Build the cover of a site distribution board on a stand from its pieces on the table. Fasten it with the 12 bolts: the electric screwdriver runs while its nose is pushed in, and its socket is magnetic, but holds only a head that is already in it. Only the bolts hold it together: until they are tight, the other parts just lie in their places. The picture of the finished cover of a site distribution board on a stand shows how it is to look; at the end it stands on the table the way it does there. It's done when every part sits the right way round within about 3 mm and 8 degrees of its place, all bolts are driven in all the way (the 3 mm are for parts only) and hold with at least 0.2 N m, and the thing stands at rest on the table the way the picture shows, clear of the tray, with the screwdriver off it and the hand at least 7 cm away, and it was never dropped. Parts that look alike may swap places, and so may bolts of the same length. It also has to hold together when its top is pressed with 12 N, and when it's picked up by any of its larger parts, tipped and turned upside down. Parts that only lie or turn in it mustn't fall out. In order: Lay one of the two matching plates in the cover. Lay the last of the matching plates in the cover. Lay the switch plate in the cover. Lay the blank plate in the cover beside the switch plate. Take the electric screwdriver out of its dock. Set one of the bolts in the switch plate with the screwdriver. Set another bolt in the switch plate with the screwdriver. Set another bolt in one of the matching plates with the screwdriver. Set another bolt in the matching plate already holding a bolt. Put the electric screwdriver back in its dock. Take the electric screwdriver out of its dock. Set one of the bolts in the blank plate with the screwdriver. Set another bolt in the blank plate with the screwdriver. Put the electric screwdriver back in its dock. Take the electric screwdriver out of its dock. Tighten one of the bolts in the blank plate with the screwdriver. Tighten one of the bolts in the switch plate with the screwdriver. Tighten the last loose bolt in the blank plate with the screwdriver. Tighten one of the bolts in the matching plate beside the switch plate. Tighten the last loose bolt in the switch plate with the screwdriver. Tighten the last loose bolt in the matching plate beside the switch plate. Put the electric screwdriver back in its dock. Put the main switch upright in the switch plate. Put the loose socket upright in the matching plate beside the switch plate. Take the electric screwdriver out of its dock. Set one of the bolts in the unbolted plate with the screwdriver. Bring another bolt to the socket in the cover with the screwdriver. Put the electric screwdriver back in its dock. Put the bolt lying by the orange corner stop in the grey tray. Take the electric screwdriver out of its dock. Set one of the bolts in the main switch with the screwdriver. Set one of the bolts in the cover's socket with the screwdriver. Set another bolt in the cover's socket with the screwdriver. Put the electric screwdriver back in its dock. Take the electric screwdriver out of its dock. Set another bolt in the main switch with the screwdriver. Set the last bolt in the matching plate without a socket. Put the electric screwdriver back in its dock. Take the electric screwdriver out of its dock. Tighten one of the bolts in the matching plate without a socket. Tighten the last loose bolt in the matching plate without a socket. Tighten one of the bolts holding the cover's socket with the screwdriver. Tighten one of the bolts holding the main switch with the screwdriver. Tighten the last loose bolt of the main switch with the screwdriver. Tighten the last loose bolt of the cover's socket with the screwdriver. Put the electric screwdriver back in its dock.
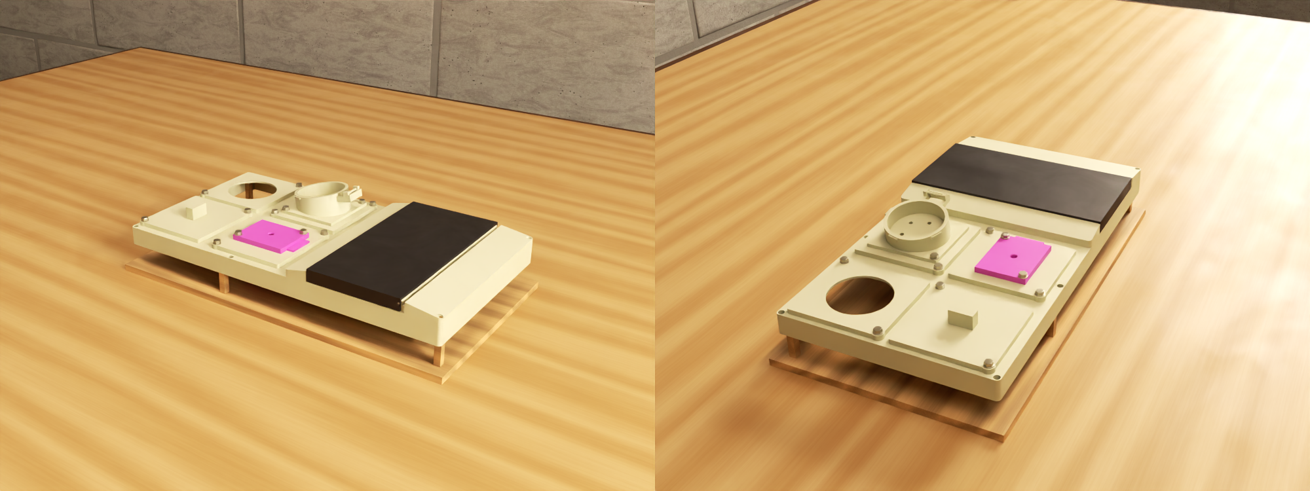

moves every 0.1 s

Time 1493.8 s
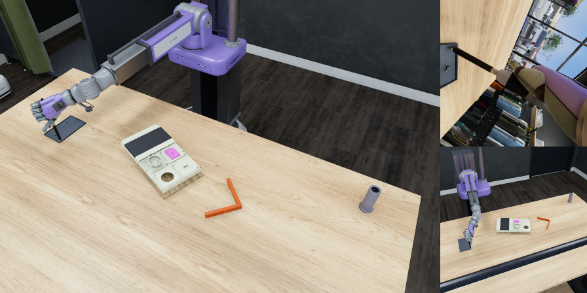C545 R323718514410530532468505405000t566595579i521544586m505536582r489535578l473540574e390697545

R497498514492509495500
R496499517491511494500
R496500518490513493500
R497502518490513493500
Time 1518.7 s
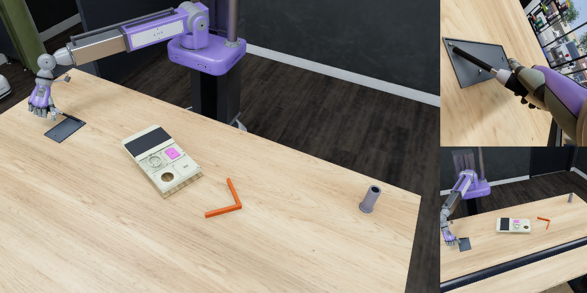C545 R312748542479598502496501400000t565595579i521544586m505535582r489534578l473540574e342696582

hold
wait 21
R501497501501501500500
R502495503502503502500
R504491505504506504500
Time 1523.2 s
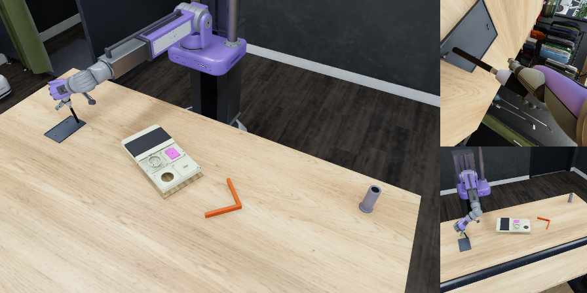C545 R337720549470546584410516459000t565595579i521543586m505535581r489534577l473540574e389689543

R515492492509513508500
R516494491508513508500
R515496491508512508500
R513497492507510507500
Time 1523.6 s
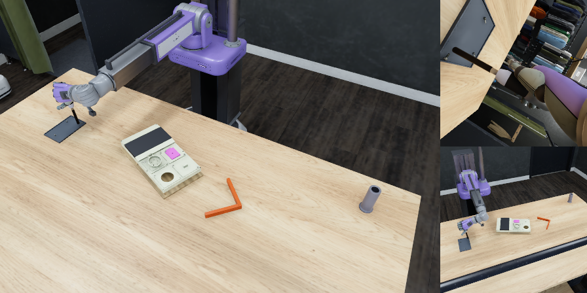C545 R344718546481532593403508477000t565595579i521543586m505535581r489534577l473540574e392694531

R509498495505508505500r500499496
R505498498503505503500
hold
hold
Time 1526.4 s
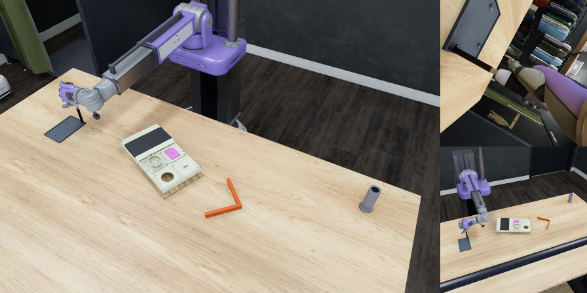C545 R348719550485528595402505483000t565595579i521543586m505535581r489534577l473540574e395699531

hold
R500499501
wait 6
R500499501
hold
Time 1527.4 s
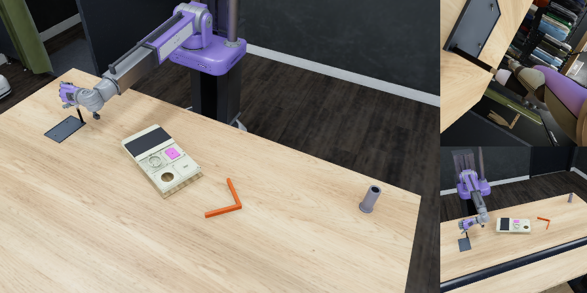C545 R348720550485528595402505483000t565595579i521543586m505535581r489534577l473540574e395699531

hold
hold
hold
hold
hold
R500500501
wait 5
R498499498500498500500
R493500493500493500500
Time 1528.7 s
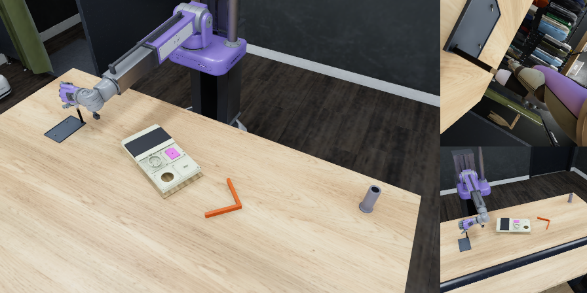C545 R347720550484528595402505482000t565595579i521543586m505535581r489534577l473540574e395699531

R489500489500488500500
R488499488500487500500
R488499487500486500500
R488499486499486500500
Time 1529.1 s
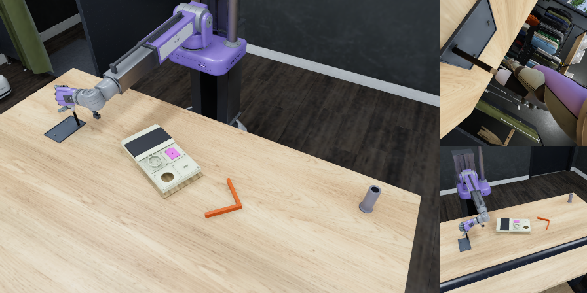C545 R342720544468528590407506465000t565595579i521543586m505535581r489534577l473540574e396699532

R489499486499486500500
R489499486500487501500
R489499485500487501500
R489499485499486500500
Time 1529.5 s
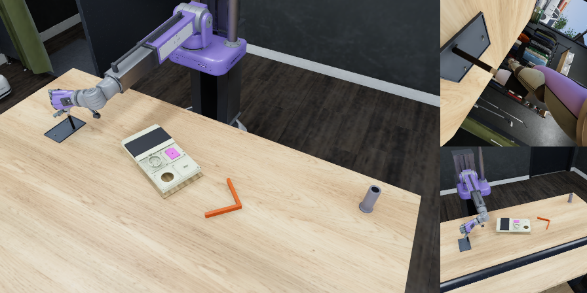C545 R337720537451528582415506447000t565595579i521543586m505535581r489534577l473540574e397699534

R489500485499486500500
R489500484500486500500
R490499484500486500500
R490499484499486501500
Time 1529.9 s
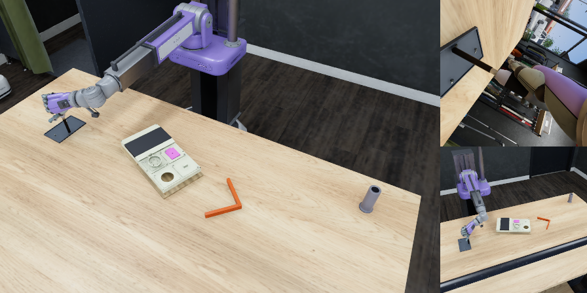C545 R331720530436529571427506432000t565595579i521543586m505535581r489534577l473540574e396699536

R489499485499486501500
R490500485499487500500
R490500485500487500500
R490500485500486501500
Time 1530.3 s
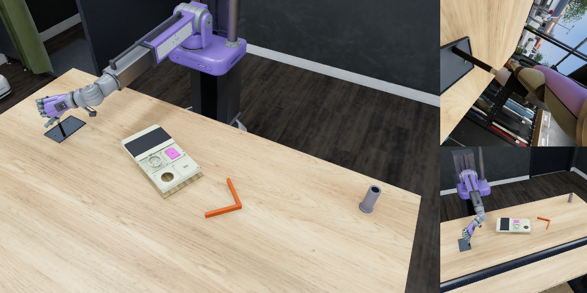C545 R327720522423529557442506419000t565595579i521543586m505535581r489534577l473540574e394699538

R492500487499489501500
R496500492499494500500
R499499495
R500499496
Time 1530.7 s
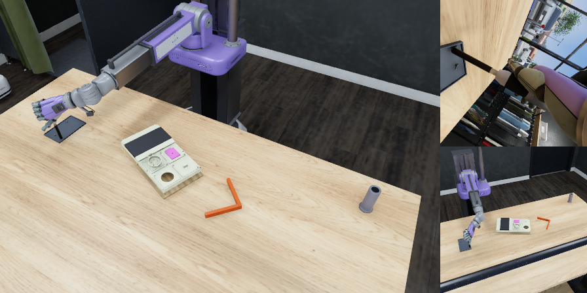C545 R324720517418529549451506413000t566595579i521543586m505535581r489534577l473540574e392699539

R500499496m500499494
R500499497l500499498
hold
R501499499r500499496
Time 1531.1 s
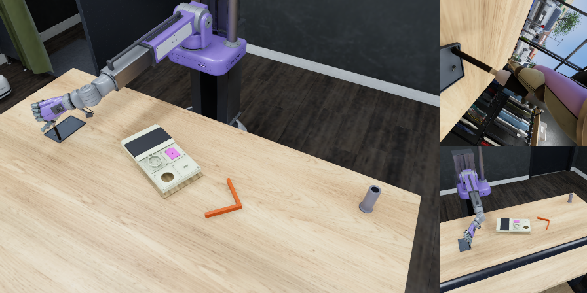C545 R324720516417528549451506413000t566595579i521543586m505535581r489534577l473539573e392699538

R502498500
R502497500
R501495501
R500494501
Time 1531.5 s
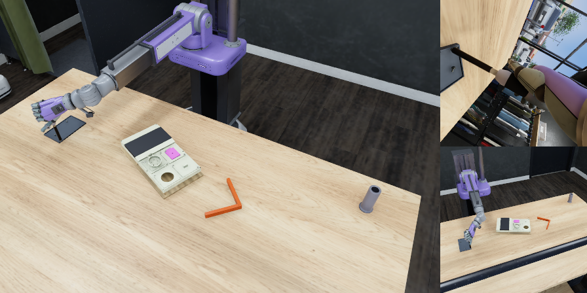C545 R325719515417528548451505413000t566595579i521543586m505535581r489534577l473539573e392698537

R500494503499501499500
R500496505497502499500
R499498508495505498500
R498499512493508496500
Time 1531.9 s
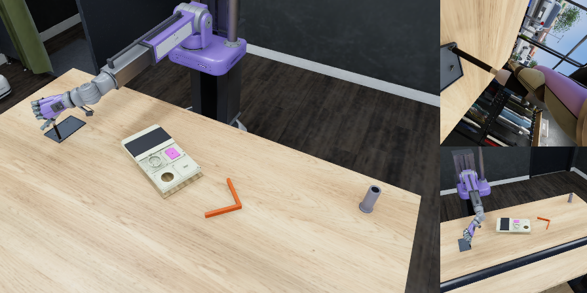C545 R324718517419531550448503415000t566595579i521543586m505535581r489534577l473539573e392697538

R497500515491510494500
R497501517489510494500
R498503518489511494500r500499495
R499504519489511494500
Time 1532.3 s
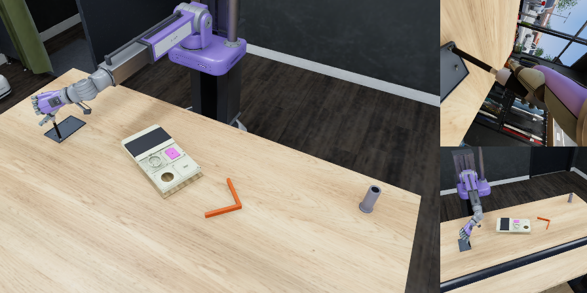C545 R324720524431545556436496424000t566595579i521543586m505535581r489534577l473539573e389694540

R499505518489511494500
R500505517489511494500
R501505516489512494500
R501506516489512494500
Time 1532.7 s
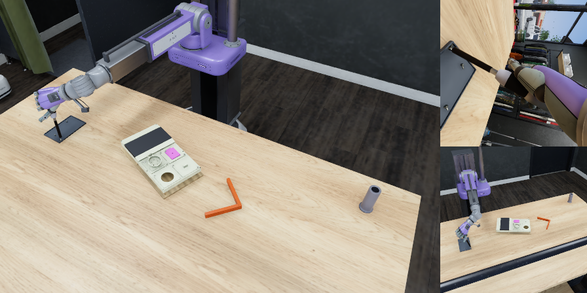C545 R324723531444560558423490437000t566595579i521543586m505535581r489533577l473539573e387693543

R502507516489511494500
R503508517490511494500
R504509516490511494500
R504509515489511494500
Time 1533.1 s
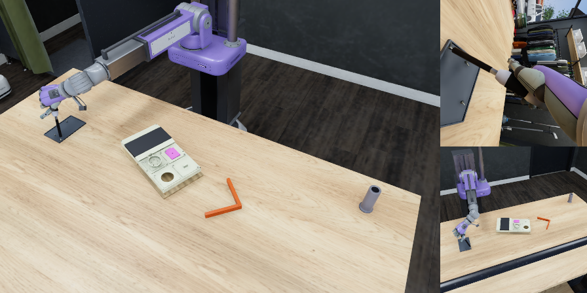C545 R326728538459572556413488452000t566595579i521543586m505535581r489533577l473539573e385692546

R505509514489511494500
R506509514489511494500
R507510513489511494500
R508510512489511494500
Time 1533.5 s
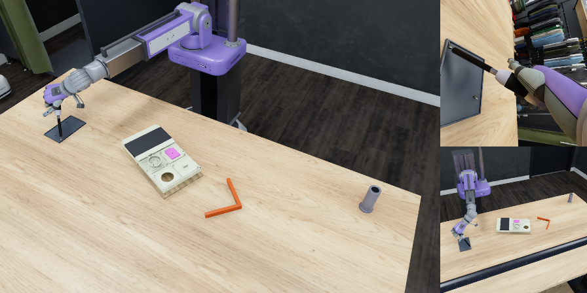C545 R329733543474583549406489468000t566595579i521543586m505535581r489533577l473539573e383692551

R509511511489511494500
R509511510489511494500
R509512509489511494500
R510513508489511494500
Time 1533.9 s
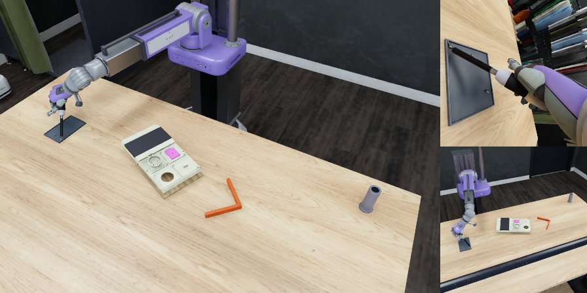C545 R333739547489592538401494486000t565595579i521543586m505535581r489533577l473539573e382693555

R510513507490511494500
R510513506490511495500
R509512505491509495500
R507508504493507496500
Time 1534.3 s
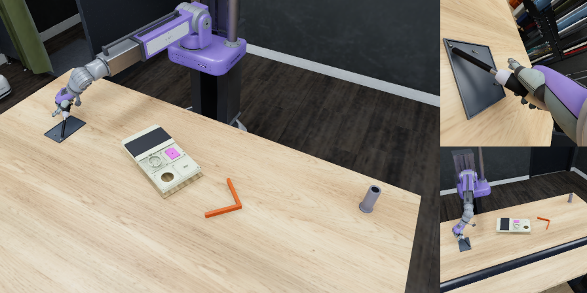C545 R338746549501597525400500501000t565595579i521543586m505535581r489533577l473539573e382695559

R504503503496504498500
R502500502
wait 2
R500498500
hold
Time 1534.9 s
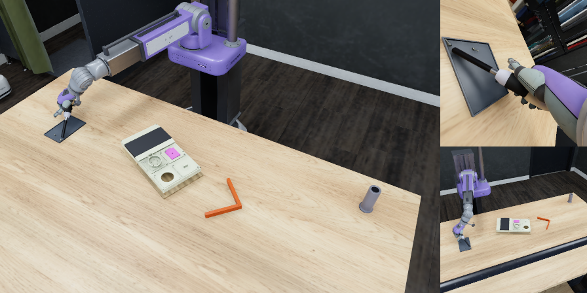C545 R339747549503597522400502505000t565595579i521543586m505535581r489533577l473539573e382696560

hold
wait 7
R500500499499501500500
R500501498
R500501498
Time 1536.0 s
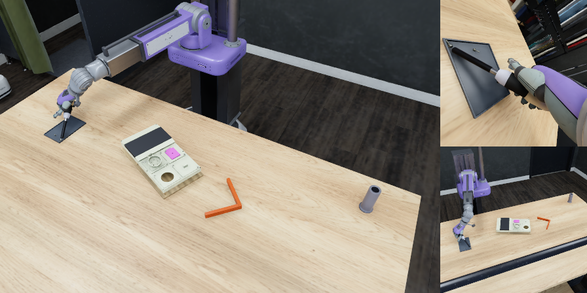C545 R339748548503598522400502506000t565595579i521543586m505535581r489533577l473539573e382696559

R500501498
R501501498
R500500498i500498496
R500500498
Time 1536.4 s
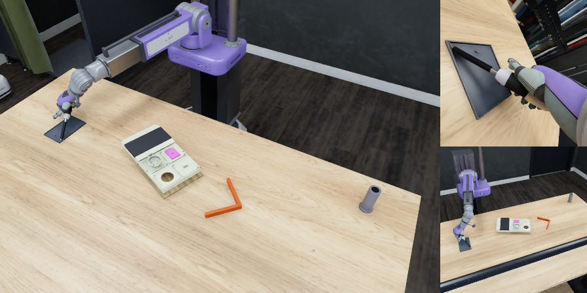C545 R339748547503598521400502506000t565595579i521543586m505535581r489533577l473539573e382697558

R502501498500501500500
R506504498498505500500
R509507498496508501500
R510510498495509501500
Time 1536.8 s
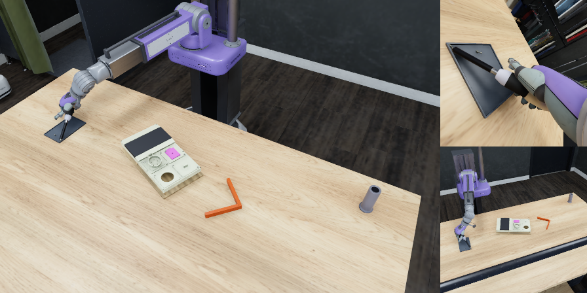C545 R341750546503599515401501514000t565596579i521543586m505535581r489533577l473539573e383698558

R509512497495508501500
R507512496495507501500
R505511497496505501500
R502509497497502501500i500498496
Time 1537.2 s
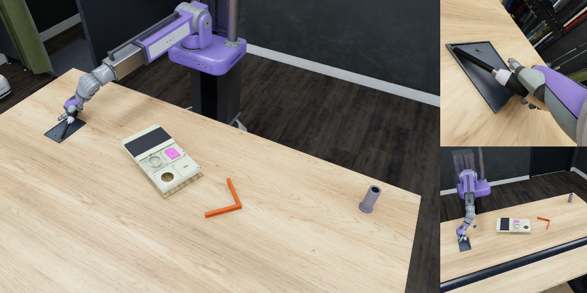C545 R344755545502600505403501523000t565596579i521543585m505535581r489533577l473539573e387702559

R500506498499500500500
R500505498500500500500
R500505498500500500500
R500505499
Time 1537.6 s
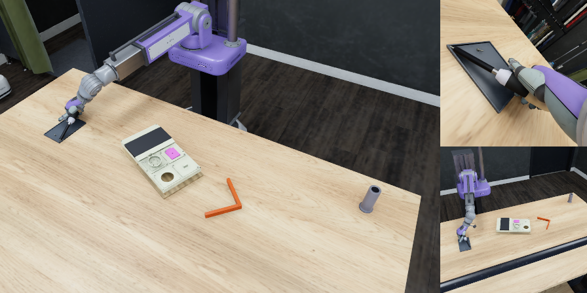C545 R344756545501600500403501523000t565596578i521543585m505535581r489533577l473539573e388704561

hold
hold
R500501499
hold
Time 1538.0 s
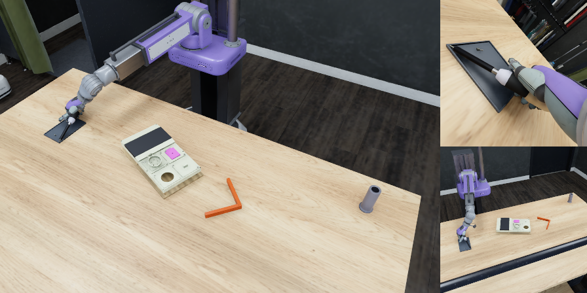C545 R344757545501600500403501523000t565596578i521543585m505535581r489533577l473539574e388704562

hold
hold
hold
R499500499
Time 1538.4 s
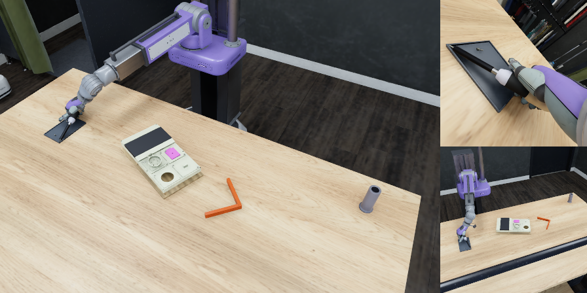C545 R344757545501600500403501523000t565596578i521543585m505535581r489533577l473539574e388704562

R499496500504499499500i500498495
R499492501505499498500
R499490501506500498500
R498489502506500499500
